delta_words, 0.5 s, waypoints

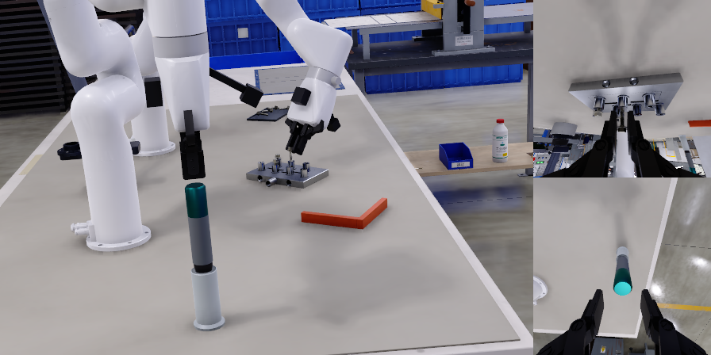R -131 323 1149, 0 100 0, 12 0 -99, 50. L 34 514 1890, -43 83 -36, 67 3 -74, 13. Camera 588, -2 30 95, 100 7 0

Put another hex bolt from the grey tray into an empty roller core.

R right 0 L right 1 down 10 close 13
